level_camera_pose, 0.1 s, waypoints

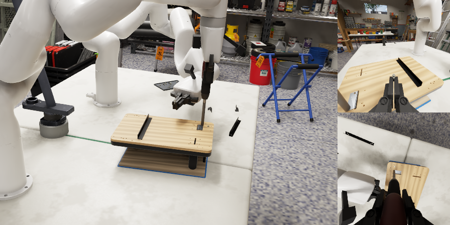R 141 331 1066, 0 100 1, 0 1 -100, 33. L 56 455 1115, -50 19 -85, -86 -1 50, 2. Camera 610, 2 40 91, 100 -5 0
R535583517500600501500501400033 L514614529450519415414499550002

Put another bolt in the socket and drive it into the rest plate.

R535584517500600501499501400000 L514614529451519415413499550000
